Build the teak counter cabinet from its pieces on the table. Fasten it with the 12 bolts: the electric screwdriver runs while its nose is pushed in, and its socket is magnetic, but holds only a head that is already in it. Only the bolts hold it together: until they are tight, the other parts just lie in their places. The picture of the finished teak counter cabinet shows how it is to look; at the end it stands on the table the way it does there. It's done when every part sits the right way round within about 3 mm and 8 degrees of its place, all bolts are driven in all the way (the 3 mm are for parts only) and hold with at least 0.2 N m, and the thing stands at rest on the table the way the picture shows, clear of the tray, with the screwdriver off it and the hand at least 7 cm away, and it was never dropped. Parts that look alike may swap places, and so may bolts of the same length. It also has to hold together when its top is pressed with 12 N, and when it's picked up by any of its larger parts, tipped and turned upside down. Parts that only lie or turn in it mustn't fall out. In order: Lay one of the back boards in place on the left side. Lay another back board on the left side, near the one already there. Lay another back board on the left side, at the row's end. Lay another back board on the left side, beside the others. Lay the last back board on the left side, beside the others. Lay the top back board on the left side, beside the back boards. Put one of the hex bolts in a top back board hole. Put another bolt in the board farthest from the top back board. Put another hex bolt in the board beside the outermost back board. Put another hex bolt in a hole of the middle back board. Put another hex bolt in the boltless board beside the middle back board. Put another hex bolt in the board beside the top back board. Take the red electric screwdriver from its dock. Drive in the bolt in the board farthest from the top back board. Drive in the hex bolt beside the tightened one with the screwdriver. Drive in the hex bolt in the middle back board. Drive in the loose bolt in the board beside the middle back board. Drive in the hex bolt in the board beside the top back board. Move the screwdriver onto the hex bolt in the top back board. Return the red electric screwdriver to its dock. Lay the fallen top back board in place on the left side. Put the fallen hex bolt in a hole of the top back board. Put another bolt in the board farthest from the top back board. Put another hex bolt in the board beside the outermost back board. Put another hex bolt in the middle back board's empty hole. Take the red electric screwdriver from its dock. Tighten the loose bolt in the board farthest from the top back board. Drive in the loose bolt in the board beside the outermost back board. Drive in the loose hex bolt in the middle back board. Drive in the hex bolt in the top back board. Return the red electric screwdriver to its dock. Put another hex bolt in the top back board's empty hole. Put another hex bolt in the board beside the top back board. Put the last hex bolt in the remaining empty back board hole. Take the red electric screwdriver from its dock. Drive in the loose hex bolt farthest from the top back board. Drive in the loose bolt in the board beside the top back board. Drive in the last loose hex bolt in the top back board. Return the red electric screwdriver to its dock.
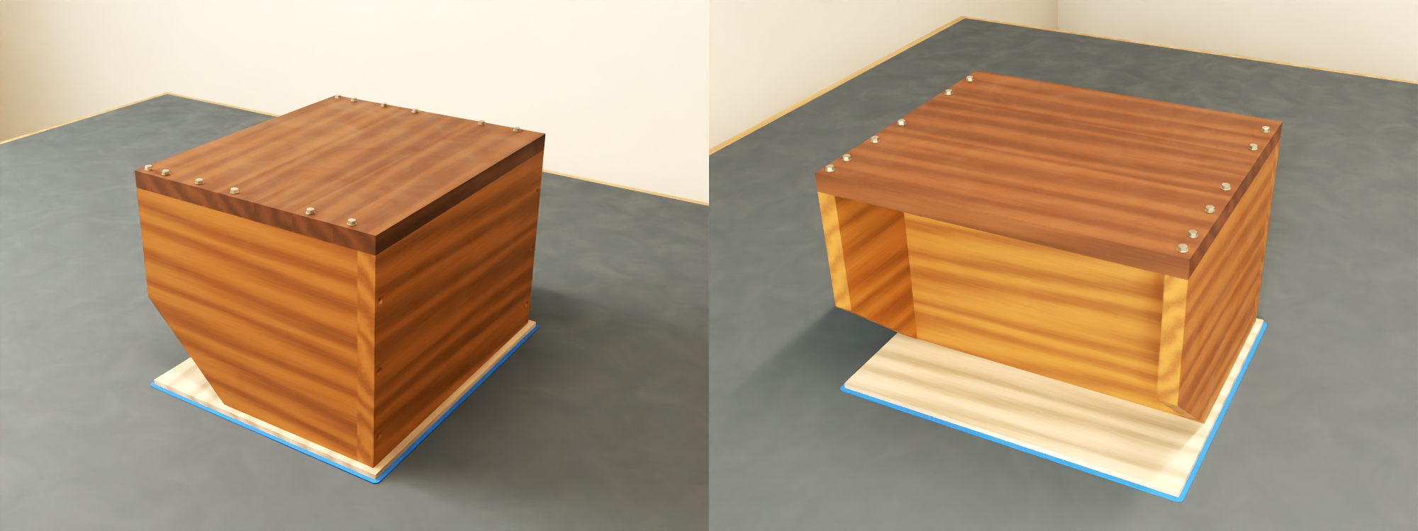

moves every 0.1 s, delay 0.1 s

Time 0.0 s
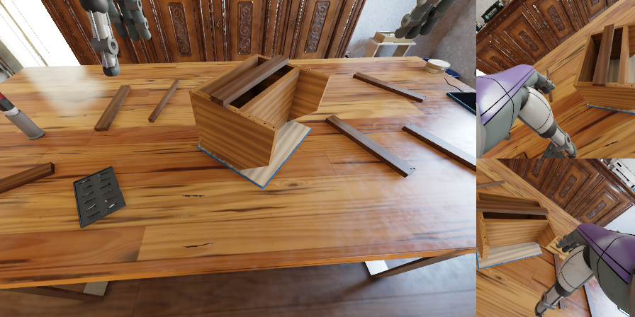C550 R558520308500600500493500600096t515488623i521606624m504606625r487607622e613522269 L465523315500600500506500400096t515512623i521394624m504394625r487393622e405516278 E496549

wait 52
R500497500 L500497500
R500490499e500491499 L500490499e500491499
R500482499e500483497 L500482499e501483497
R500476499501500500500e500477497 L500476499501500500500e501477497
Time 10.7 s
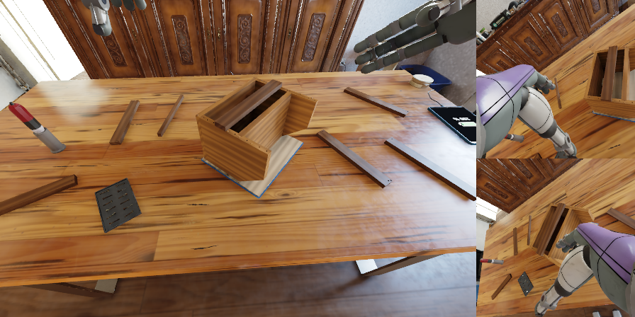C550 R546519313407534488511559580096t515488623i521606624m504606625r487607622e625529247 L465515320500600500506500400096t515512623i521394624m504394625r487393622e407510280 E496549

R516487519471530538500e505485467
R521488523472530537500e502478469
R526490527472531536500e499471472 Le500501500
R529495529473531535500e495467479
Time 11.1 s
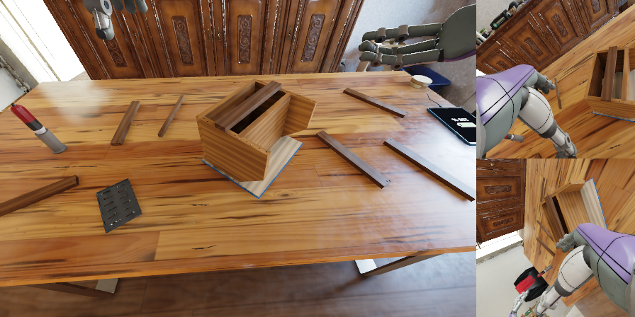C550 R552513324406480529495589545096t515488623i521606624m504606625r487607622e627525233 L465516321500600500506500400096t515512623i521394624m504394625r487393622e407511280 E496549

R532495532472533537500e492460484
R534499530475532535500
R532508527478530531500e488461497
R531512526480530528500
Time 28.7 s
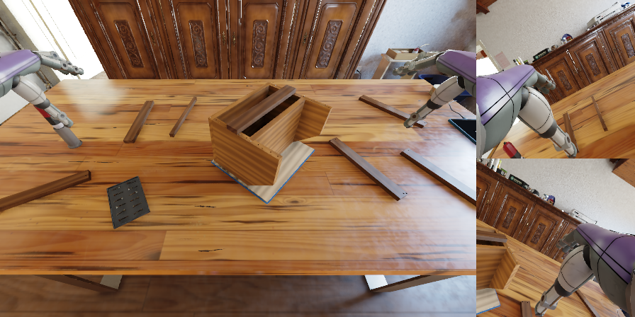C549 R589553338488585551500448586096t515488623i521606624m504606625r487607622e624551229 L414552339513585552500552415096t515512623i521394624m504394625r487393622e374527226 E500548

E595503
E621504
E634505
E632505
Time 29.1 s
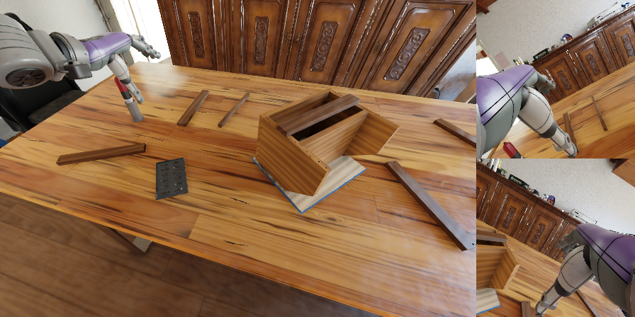C549 R620552302506585553529448580096t515488623i521606624m504606625r487607622e617551187 L456552362530585544471552420096t515512623i521394624m504394625r487393622e381527269 E520549

E617505
E588503
E552502
hold
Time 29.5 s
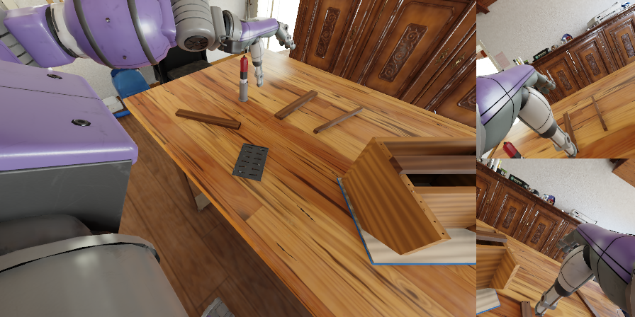C550 R641552233531585543566448555096t515488623i521606624m504606625r487607622e580551135 L529552367548585523435552445096t515512623i521394624m504394625r487393622e417527324 E550550

hold
hold
hold
hold
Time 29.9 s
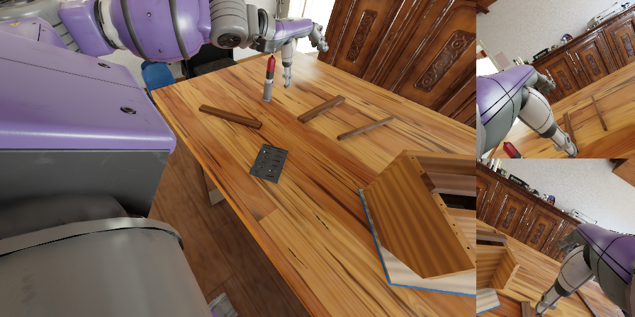C551 R641552221535585540570448549096t515488623i521606624m504606625r487607622e572551129 L540552364550585519430552451096t515512623i521394624m504394625r487393622e425527331 E555550

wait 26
Lr500501500
Li501500500m501500500r500518501
Li502500500r501548490
Li502500500m502500500r502562461
Lr502544449
Lr502517457
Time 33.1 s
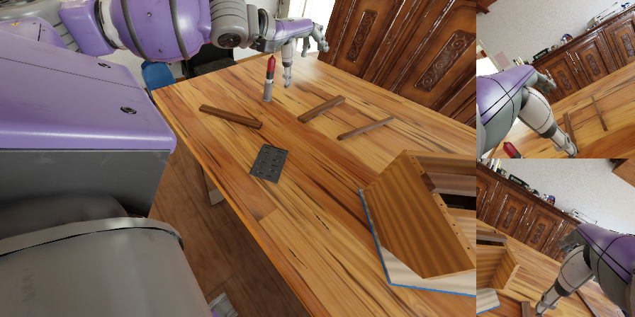C551 R641552221535585540570448549096t515488623i521606624m504606625r487607622e572551129 L540552364550585519430552451096t515512623i523395624m505394625r488443609e425527331 E555550

hold
hold
hold
hold
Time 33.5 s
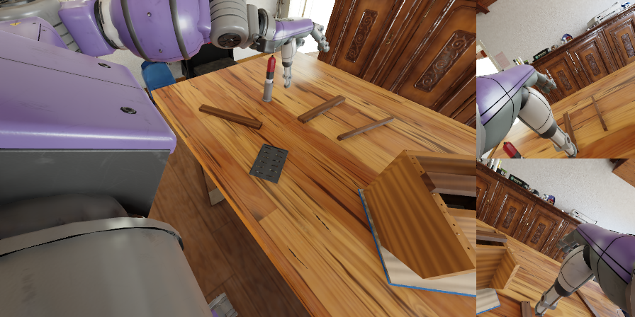C551 R641552221535585540570448549096t515488623i521606624m504606625r487607622e572551129 L540552364550585519430552451096t515512623i523394624m506394625r490460567e425527331 E555550

E505489
E517468
E528448
E531443
E523458
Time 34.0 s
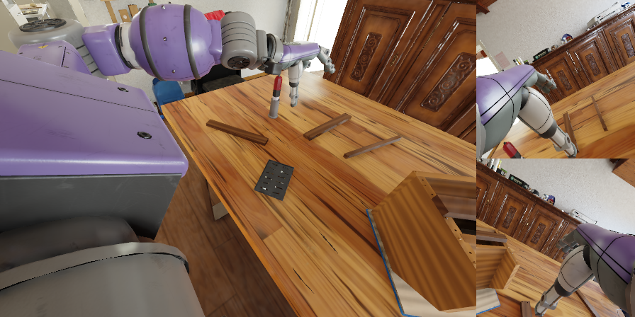C545 R640554212537585538573448545096t515488623i521606624m504606625r487607622e566553124 L548554361551585516428552455096t515512623i523394624m506394625r490460566e431529334 E558544

hold
hold
hold
hold
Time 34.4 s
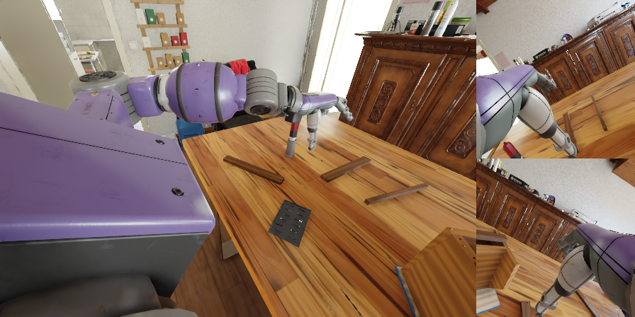C536 R638557200540585535576448539096t515488623i521606624m504606625r487607622e558556118 L558557355552585512424552461096t515512623i523394624m506394625r490460566e439532338 E563536

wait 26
L501501502
L502501508501499501500
L502501517502497502500
L502502528503495503500
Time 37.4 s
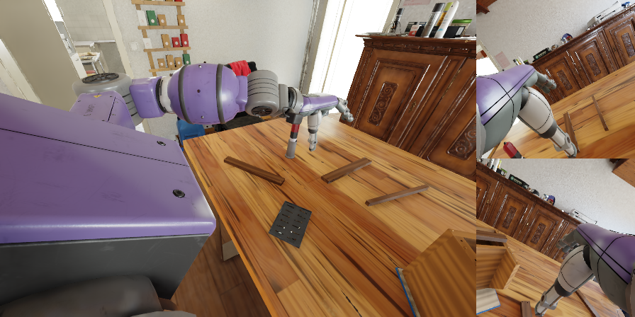C536 R638557200540585535576448539096t515488623i521606624m504606625r487607622e558556118 L559557357551585513424552461096t515512623i523394624m506394625r490460566e440533338 E563536

L502505539504494504500
L500508546504492505500
L495513553503490507500
L488520557501489508500e514517504
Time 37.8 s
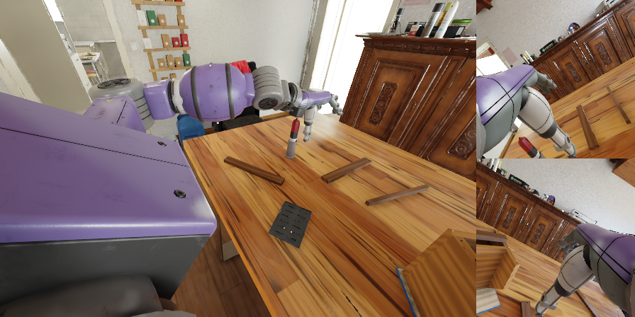C536 R638557200540585535576448539096t515488623i521606624m504606625r487607622e558556118 L559560373545587522425550456096t515512623i523394624m506394625r490460566e445536340 E563536

Re499500500 L480528560499488509500e513523503
R500499500 L471537558496488510500e511526500
L456553562493485511500e508530498
L448563550490486511500e503531496
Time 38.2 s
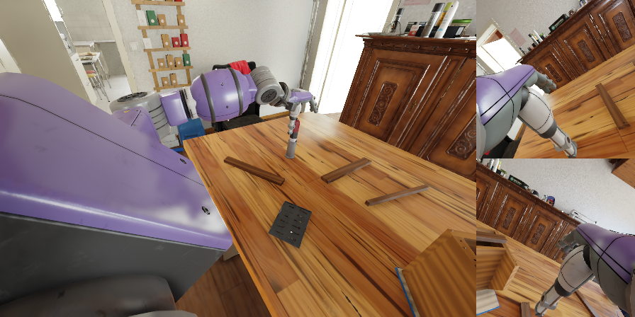C536 R639558200540585535576448539096t515488623i521606624m504606625r487607622e558557118 L551571398529592526427539443096t515512623i523394624m506394625r490460566e451545342 E563536

L442559539490487510500e500527494
L440559528489489510500e497525493
L438558520489490509500e496523492
L443551511490491508500e495519492
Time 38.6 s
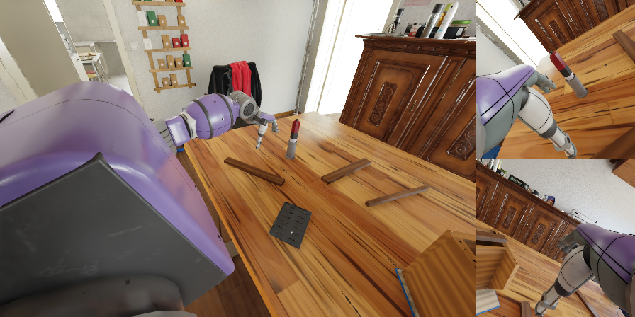C536 R639558200540585535576448539096t515488623i521606624m504606625r487607622e558557118 L526598416511598514435518426096t515512623i523394624m506394625r490460566e451557339 E563536

L453539505492493506500
L468528501494495504500e496509496
L481515500496497503500
L493506500
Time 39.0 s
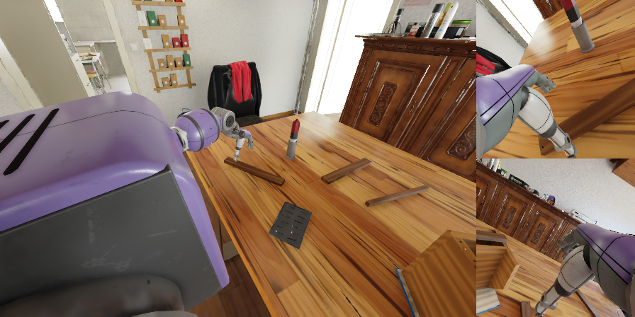C536 R639558200540585535576448539096t515488623i521606624m504606625r487607622e558557118 L505616418502600501443502418096t515512623i523394624m506394625r490460566e449563336 E563536

L499500500
hold
hold
hold
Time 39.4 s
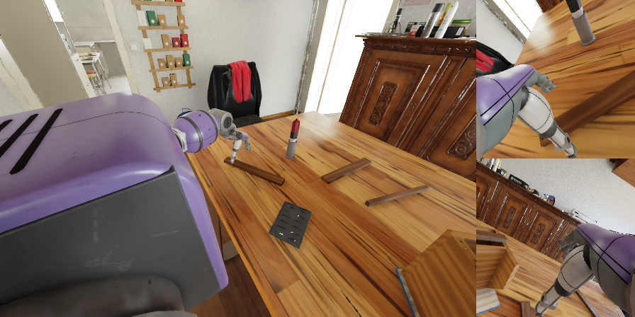C536 R638558200540585535576448539096t515488623i521606624m504606625r487607622e558556118 L503617418500600500444500417096t515512623i523394624m506394625r490460566e448563336 E563536

Li500502501
Lt500494501i500509501m500506500
Lt500489501i500514501m500512500
Lt500489501i501512500m500512500
Lt500488500i501510500m500512500
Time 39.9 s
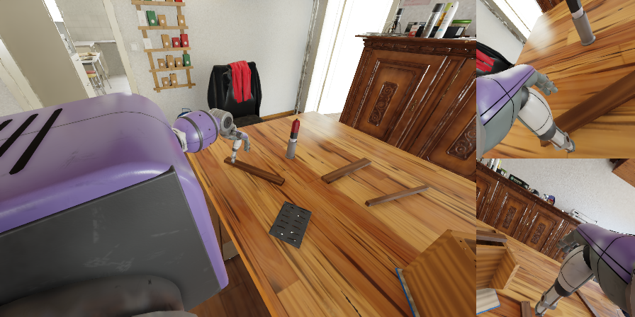C536 R638558200540585535576448539096t515488623i521606624m504606625r487607622e558556118 L503617418500600500444500417085t515504624i523406626m506402625r490460566e449563336 E563536

Lt500489500i500504500m500511500
Lt500495500i500505500m500505500
Li500499500m501500500
Lt500490500i500505500m500504500r500500499
Lt501480499i499509500m500509499r500500497
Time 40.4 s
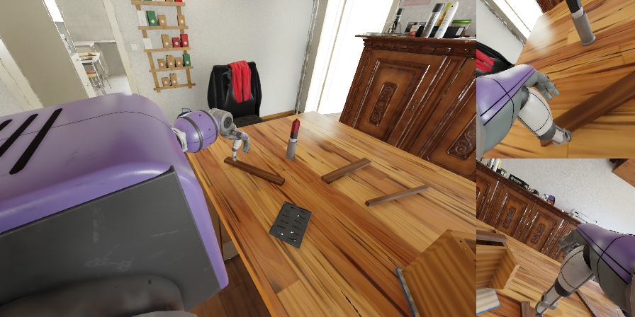C536 R638558200540585535576448539096t515488623i521606624m504606625r487607622e558556118 L503617418500600500444500417066t515494624i524414626m506413625r490460566e449563336 E563536

Lt502471496i499515499m499514498
Lt500506500i500498500m500498500r500500501
Lm500494501
hold
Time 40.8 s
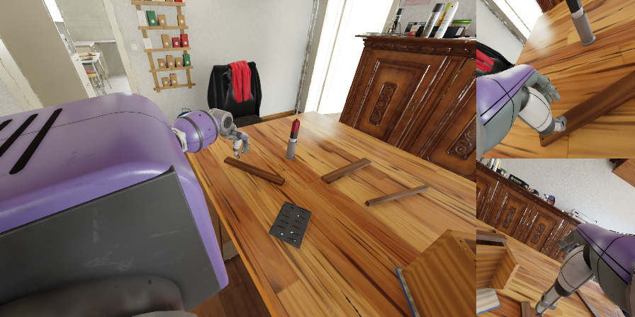C536 R638558200540585535576448539096t515488623i521606624m504606625r487607622e558556118 L503617418500600500444500417034t516472623i523424625m506423624r490460564e449563336 E563536

hold
hold
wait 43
L500501500
L499505500
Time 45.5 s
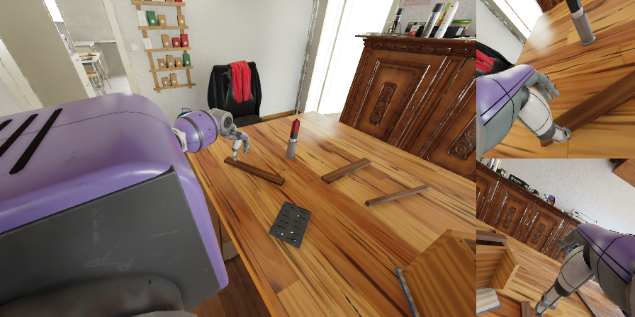C536 R638558200540585535576448539096t515488623i521606624m504606625r487607622e558556118 L503617418500600500444500417060t515491624i524416626m506416625r490460566e449563336 E563536

L498509500
L498514500
L497518500
L498519500
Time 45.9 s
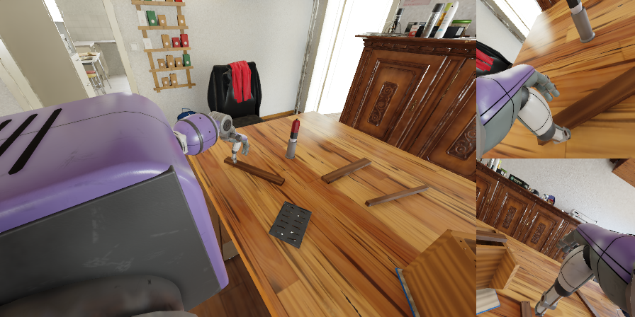C536 R638558200540585535576448539096t515488623i521606624m504606625r487607622e558556118 L502621418500600500444500417060t515491624i524416626m506416625r490460566e449565336 E563536

L499516500
L499512500
L499509499500499500500
L500506500
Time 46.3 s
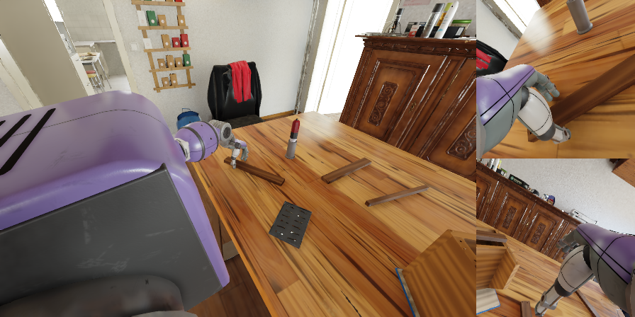C536 R638558200540585535576448539096t515488623i521606624m504606625r487607622e558556118 L501628418500600500444500417060t515491624i524416626m506416625r490460566e451568335 E563536

L500504500
hold
hold
hold
hold
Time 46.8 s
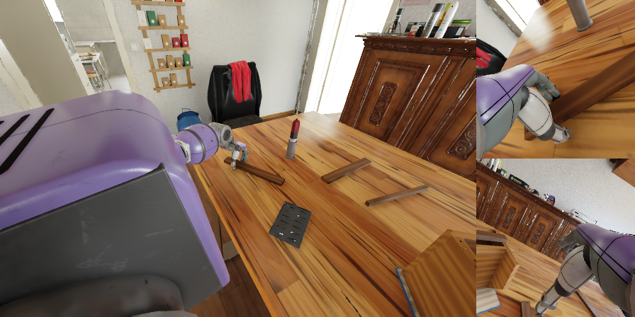C536 R638558200540585535576448539096t515488623i521606624m504606625r487607622e558556118 L501630418500600500444500417060t515491624i524416626m506416625r490460566e451569334 E563536

hold
Lt500496500i500503500m500503500
Lt500494500i500504500m500505500
Li500504500m500505500
Lt500496500i500505500m500505500
Lt500496500i500505500m500505500
Li500505500m500505500
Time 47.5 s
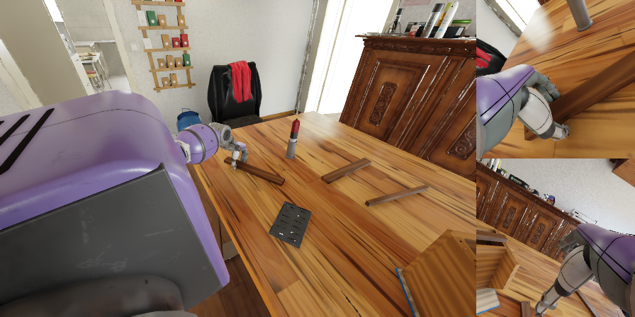C536 R638558200540585535576448539096t515488623i521606624m504606625r487607622e558556118 L501630418500600500444500417050t515485624i524420626m506421625r490460566e451569334 E563536

Lt500496500i500505500m500505500
Lt500496500i500506500m500505500
Lt499496500i500506500m500505500
Lt499496500i500503500m500505500
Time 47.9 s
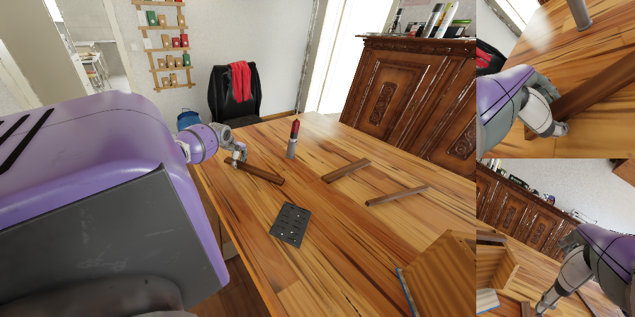C536 R638558200540585535576448539096t515488623i521606624m504606625r487607622e558556118 L501630418500600500444500417039t516481624i524427626m506427625r490460566e451569334 E563536

Lt500496500i500499500m500505500
Lt501493499i500505499m500503499
Lt502478494i499513497m500510496r500500497
Lt503466488i498519495m499516493
Lt504463486i498519494m499518493r500500497
Lt504463485i497521493m499519492r500500497
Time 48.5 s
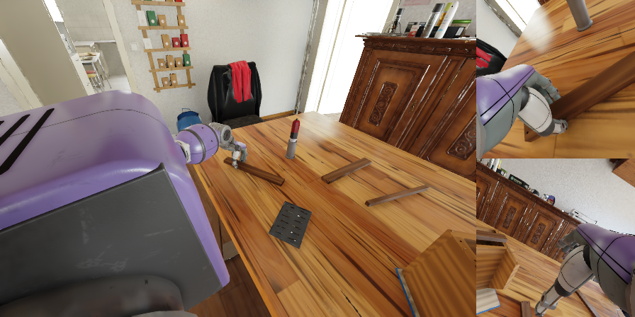C536 R638558200540585535576448539096t515488623i521606624m504606625r487607622e558556118 L501630418500600500444500417031t515477624i524431625m506430625r490460564e451569334 E563536

Lr500500497
Lr500500497
Lr500500497
hold
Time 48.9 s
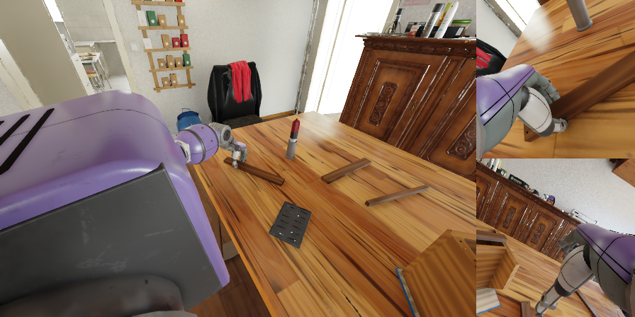C536 R638558200540585535576448539096t515488623i521606624m504606625r487607622e558556118 L501630418500600500444500417030t515476624i523431625m506431625r490460560e451569334 E563536

Lr500499497
hold
hold
Lr499499499
hold
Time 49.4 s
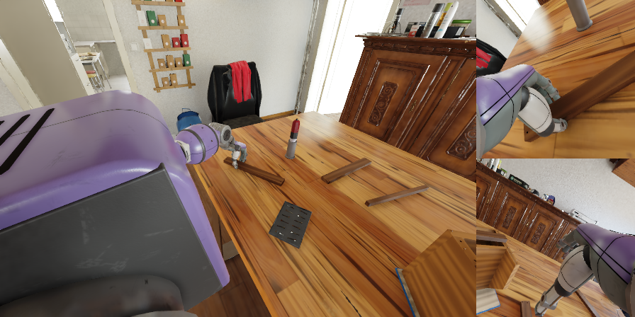C536 R638558200540585535576448539096t515488623i521606624m504606625r487607622e558556118 L501630418500600500444500417030t515476624i523431625m506431625r490458556e451569334 E563536

Lr500498499
hold
hold
hold
hold
hold
Lt504464486
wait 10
L500497500t503464486
L500494500
L500485500m500519493
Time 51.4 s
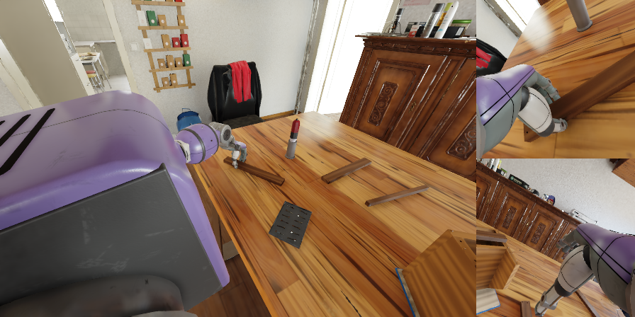C536 R638558200540585535576448539096t515488623i521606624m504606625r487607622e558556118 L501629418500600500444500417030t515476624i523431625m505431625r490456555e451569334 E563536

L501476500
L505470498498500497500
L509469494494500494500
L517471488489500490500
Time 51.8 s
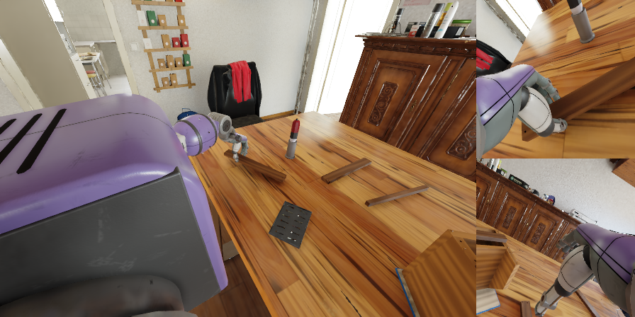C536 R639558200540585535576448539096t515488623i521606624m504606625r487607622e558556118 L503619417503600498444500417030t515476624i523431625m506431625r490456555e448565335 E563536

L525475483484501485500
L531478479481501483500
L533479478481501483500
L534480477482502485500
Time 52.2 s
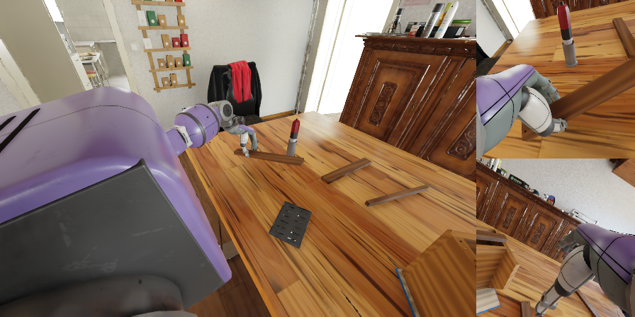C536 R638558200540585535576448539096t515488623i521606624m504606625r487607622e558556118 L515608409524594474443492418030t515476624i523431625m506431625r490456555e451563337 E563536

L536480476483504487500
L538481475484505489500
L538481475486505491500
L538481474487505494500
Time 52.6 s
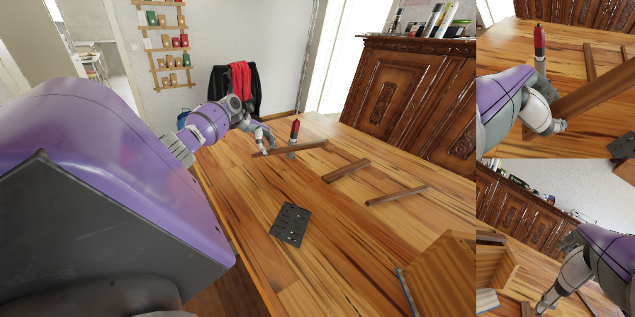C536 R638558200540585535576448539096t515488623i521606624m504606625r487607622e558556118 L532599397538579451436484425030t515476624i523431625m506431625r490456555e460565338 E563536

L537481475490504496500
L538481475493503498500
L537481475494503500500
L538480474496502502500
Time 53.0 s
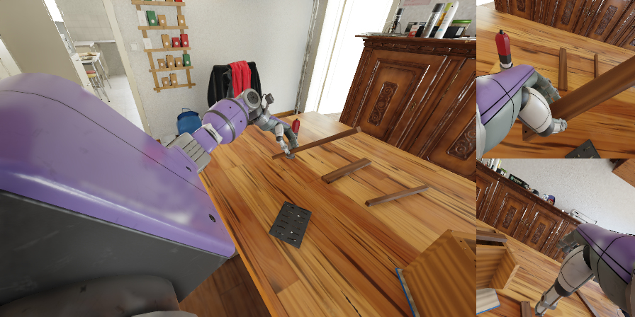C536 R638558200540585535576448539096t515488623i521606624m504606625r487607622e558556118 L548590385537569438430477432030t515476624i523431625m506431625r490456555e469566339 E563536

L538480474499501504500
L538481473501499505500
L539480472502497507500
L539480472504496509500
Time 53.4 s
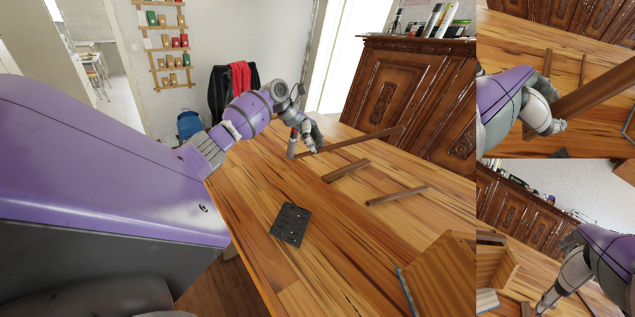C536 R638558200540585535576448539096t515488623i521606624m504606625r487607622e558556118 L565581373532571437432471432030t515476624i523431625m506431625r490456555e479565339 E563536

L540479472507494510500
L541480470509492511500
L540481471510490512500
L540481471512488513500
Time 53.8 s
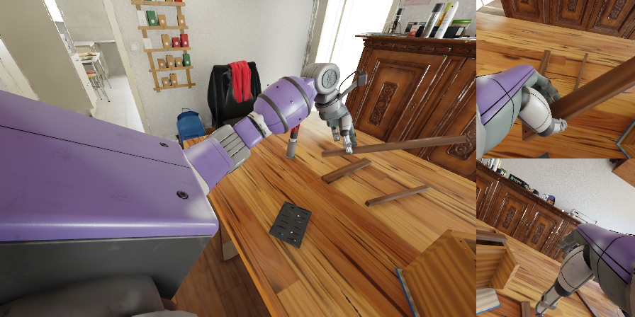C536 R638558200540585535576448539096t515488623i521606624m504606625r487607622e558556118 L582573361525582449445469423030t515476624i523431625m506431625r490456555e493561338 E563536

L540480471514486514500
L538482472516486513500
L535485473517486513500
L533487474517486512500
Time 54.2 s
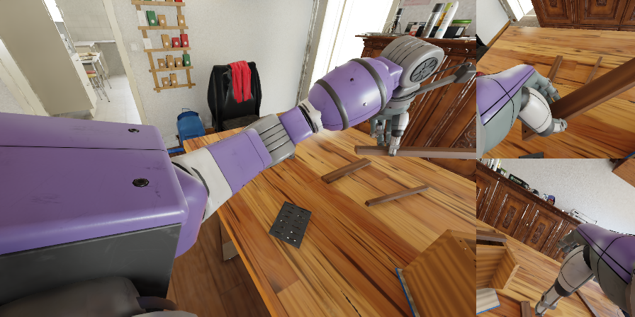C536 R638558200540585535576448539096t515488623i521606624m504606625r487607622e558556118 L599566350515595473468479407030t515476624i523431625m506431625r490456555e514551332 E563536

L532487476517486511500
L526490481514489509500i499520494
L517493487510492507500
L507498494505496503500t504463486
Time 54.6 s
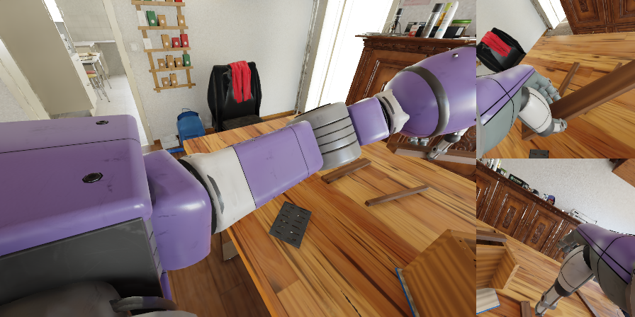C536 R638558200540585535576448539096t515488623i521606624m504606625r487607622e558556118 L610561341502600497488497401030t515476624i524431625m506431625r490456555e534539316 E563536

Lt505463485
hold
L500500501500500500500
hold
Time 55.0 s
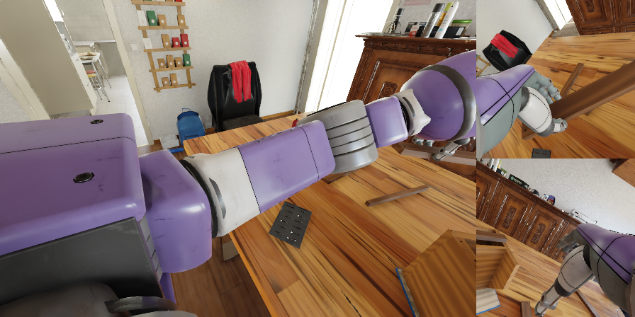C536 R638558200540585535576448539096t515488623i521606624m504606625r487607622e558556118 L612561340501600500491500400030t515476624i525431626m507431625r490456555e537537312 E563536

hold
hold
hold
B497499494
B489498480
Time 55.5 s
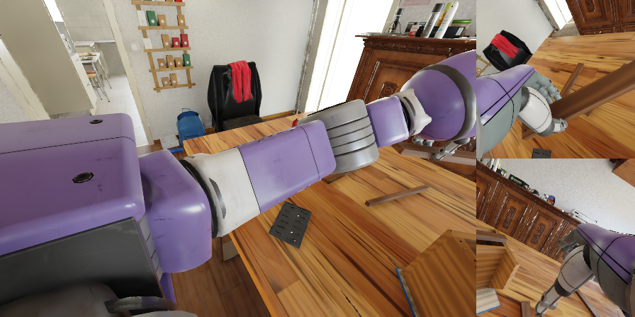C536 R638558200540585535576448539096t515488623i521606624m504606625r487607622e558556118 L612561340501600500491500400030t515476624i525431626m507431625r490456555e537537311 E563536

B480497462
Lt505463485 B472495448
B468494441
B468495441
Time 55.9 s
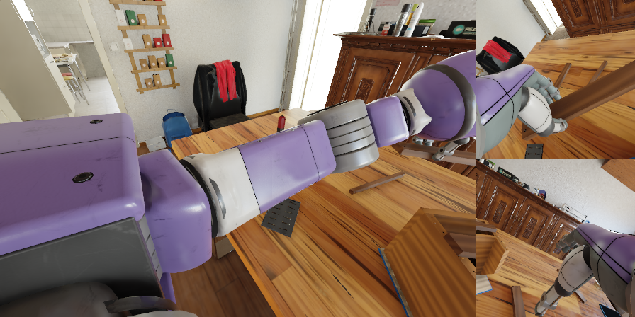C536 R638558200540585535576448539096t515488623i521606624m504606625r487607622e558556118 L612561340500600499491500400030t515476624i525431626m507431625r490456555e537537311 E563536

B473496450
B481497463
L501501502 B491498481
hold
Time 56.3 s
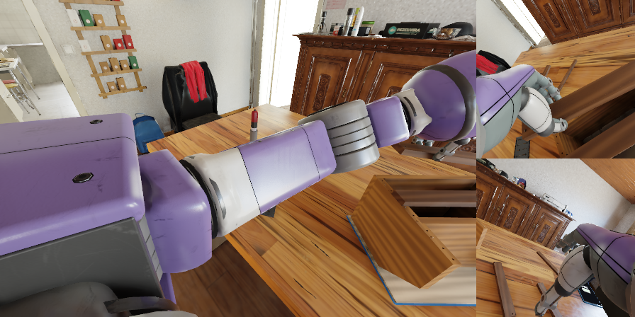C536 R639558200540585535576448539096t515488623i521606624m504606625r487607622e558557118 L612560340501600500491500400030t515476624i525431626m507431625r490456555e538537312 E563536

Lt505463485
hold
hold
Li496520493
